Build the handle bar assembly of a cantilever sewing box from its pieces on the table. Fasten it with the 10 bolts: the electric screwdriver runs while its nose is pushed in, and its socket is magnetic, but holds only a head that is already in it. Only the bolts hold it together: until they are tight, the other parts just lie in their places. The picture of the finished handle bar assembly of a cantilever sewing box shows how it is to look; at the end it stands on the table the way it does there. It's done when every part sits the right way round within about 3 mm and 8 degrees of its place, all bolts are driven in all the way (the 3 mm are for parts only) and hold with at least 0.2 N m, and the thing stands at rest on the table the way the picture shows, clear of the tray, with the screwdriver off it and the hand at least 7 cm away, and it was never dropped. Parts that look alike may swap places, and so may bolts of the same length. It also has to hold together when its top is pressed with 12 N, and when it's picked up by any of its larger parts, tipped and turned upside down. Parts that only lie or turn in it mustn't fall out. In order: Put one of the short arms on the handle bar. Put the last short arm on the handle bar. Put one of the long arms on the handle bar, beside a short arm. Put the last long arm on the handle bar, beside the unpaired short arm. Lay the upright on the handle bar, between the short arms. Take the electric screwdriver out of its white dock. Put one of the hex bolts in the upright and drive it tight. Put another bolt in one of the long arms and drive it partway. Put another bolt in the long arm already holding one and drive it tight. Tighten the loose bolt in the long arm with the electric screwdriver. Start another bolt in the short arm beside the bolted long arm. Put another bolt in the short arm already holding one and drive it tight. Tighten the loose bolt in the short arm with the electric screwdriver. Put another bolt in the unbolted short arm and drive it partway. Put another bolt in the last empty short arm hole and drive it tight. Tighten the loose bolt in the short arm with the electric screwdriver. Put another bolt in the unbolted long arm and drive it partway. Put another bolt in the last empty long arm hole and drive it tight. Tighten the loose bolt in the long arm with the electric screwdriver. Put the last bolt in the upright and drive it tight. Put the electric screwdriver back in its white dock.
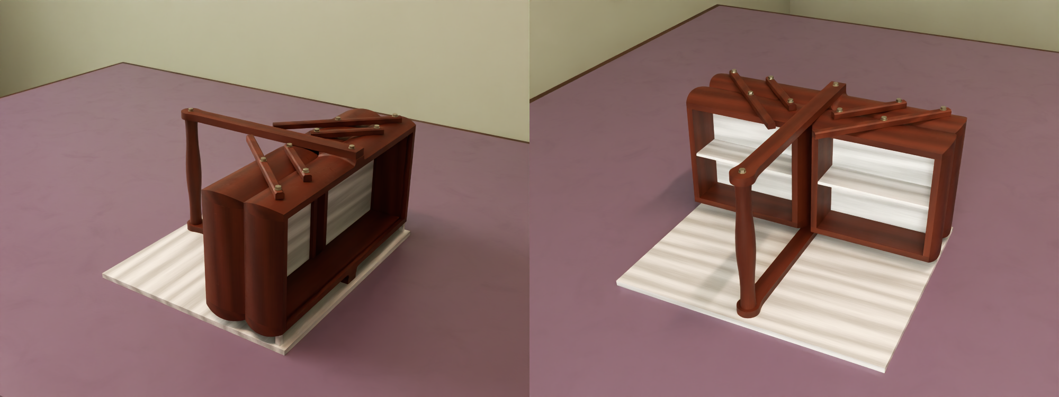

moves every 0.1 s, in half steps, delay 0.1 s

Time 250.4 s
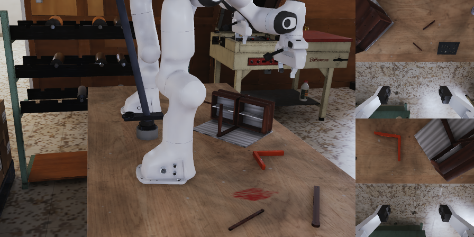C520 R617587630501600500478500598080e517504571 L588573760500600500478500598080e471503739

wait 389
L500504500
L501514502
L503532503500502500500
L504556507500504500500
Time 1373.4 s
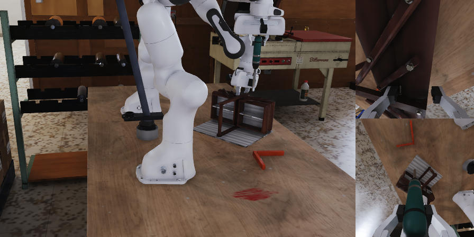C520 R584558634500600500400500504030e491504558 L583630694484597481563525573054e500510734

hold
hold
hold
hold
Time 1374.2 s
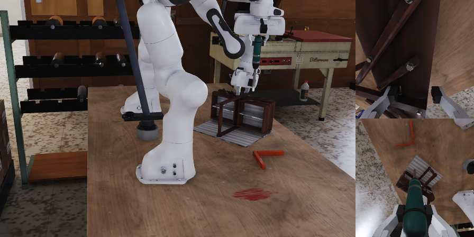C520 R584558634500600500400500504030e491504558 L583630694484597481563525573054e500510734

hold
hold
hold
hold
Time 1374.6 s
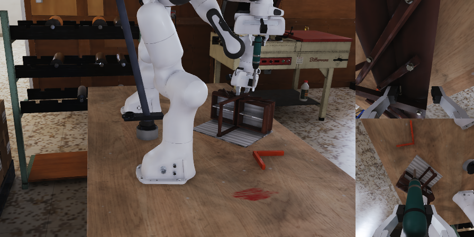C520 R584558634500600500400500504030e491504558 L583630694484597481563525573054e500510734

hold
hold
hold
hold
hold
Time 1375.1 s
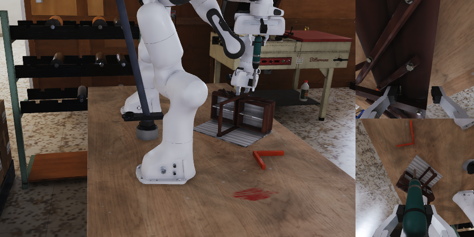C520 R584558634500600500400500504030e491504558 L583630694484597481563525573054e500510734

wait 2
L501500502503500497500
L501498502506500493500
L502498500508500494500
L502498500508500494500
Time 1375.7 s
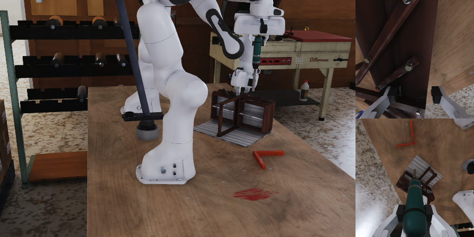C520 R584558634500600500400500504030e491504558 L584630694486598483564522574054e500510733

L501498502508500494500
L501496504505500495500
L500498502505500497500
L501500502503500497500
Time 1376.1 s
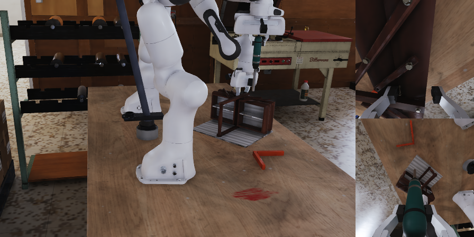C520 R584558634500600500400500504030e491504558 L584629695490599488564515575054e498510733

L500500500503500495500
L501498502505500495500
L500498500507500496500
L503496503505500495500
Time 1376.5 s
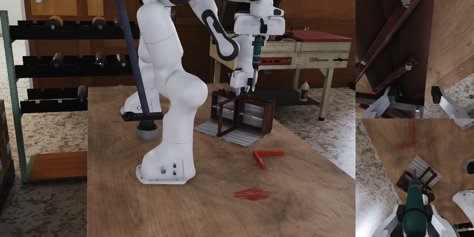C520 R584558634500600500400500504030e491504558 L584629695493599491565512575054e497509732

L501496502505500495500
L501498504508500494500
L500500502507500496500
hold
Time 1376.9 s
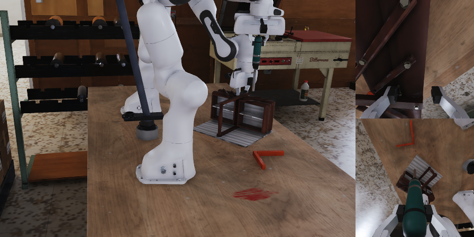C520 R584558634500600500400500504030e491504558 L584628696497600496565505576054e496509732

hold
hold
hold
hold
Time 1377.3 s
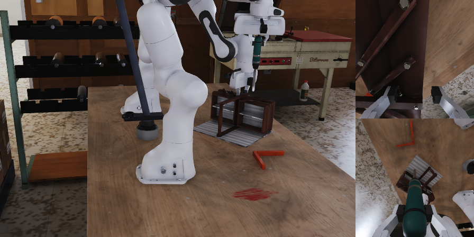C520 R584558634500600500400500504030e491504558 L584628696498600498565503576054e496509732

hold
hold
hold
hold
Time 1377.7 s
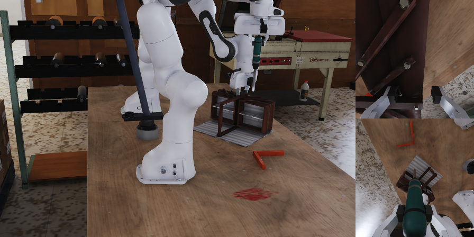C520 R584558634500600500400500504030e491504558 L584628696498600498565503576054e496509732

hold
hold
hold
hold
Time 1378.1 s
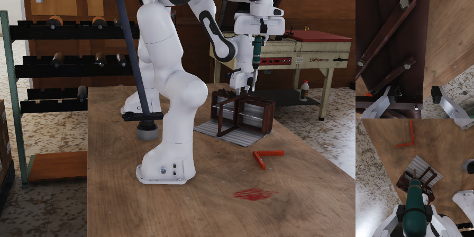C520 R584558634500600500400500504030e491504558 L584628696498600498565503576054e496509732

hold
hold
hold
hold
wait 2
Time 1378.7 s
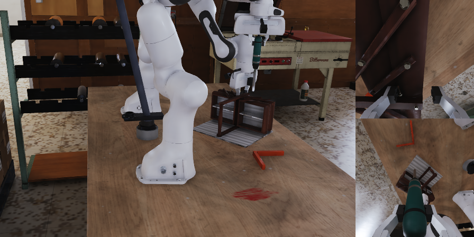C520 R584558634500600500400500504030e491504558 L584628696498600498565503576054e496509732

hold
hold
hold
hold
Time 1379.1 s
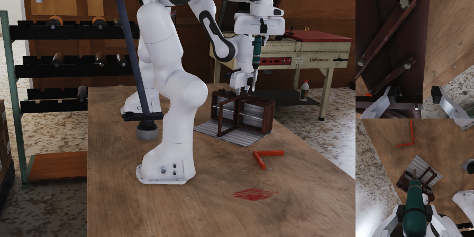C520 R584558634500600500400500504030e491504558 L584628696498600498565503576054e496509732

hold
hold
hold
hold
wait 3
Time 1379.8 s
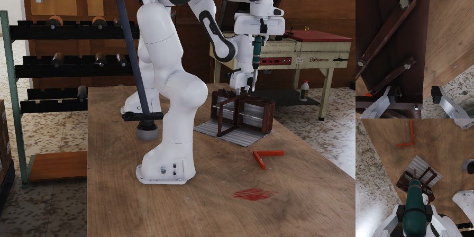C520 R584558634500600500400500504030e491504558 L584628696498600498565503576054e496509732

hold
hold
hold
hold
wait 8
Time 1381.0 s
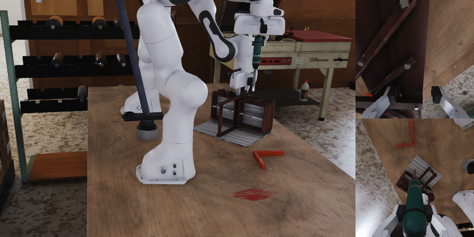C520 R584558634500600500400500504030e491504558 L584628696498600498565503576054e496509732

hold
hold
hold
hold
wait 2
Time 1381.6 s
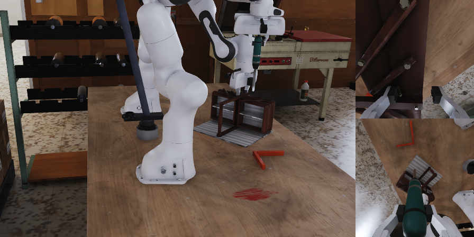C520 R584558634500600500400500504030e491504558 L584628696498600498565503576054e496509732

hold
hold
hold
hold
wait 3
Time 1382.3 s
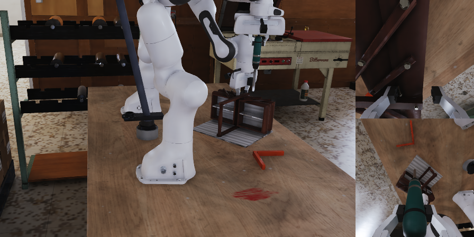C520 R584558634500600500400500504030e491504558 L584628696498600498565503576054e496509732

hold
hold
hold
hold
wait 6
